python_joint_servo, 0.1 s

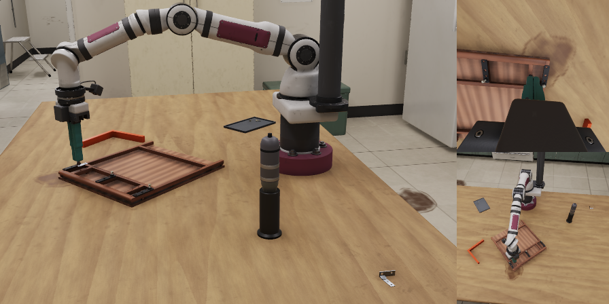R joints 1 67 45 -23 79 -66, 560 -17 818, 1 -2 -100, 67 -74 2, 0. Camera 360 1285 1254, -13 -94 -33, -99 14 -2
arm.servo_j([0.025, 1.169, 0.792, -0.406, 1.387, -1.147])
arm.gripper.move(0.000)

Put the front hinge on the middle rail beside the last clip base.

arm.servo_j([0.025, 1.174, 0.804, -0.398, 1.366, -1.140])
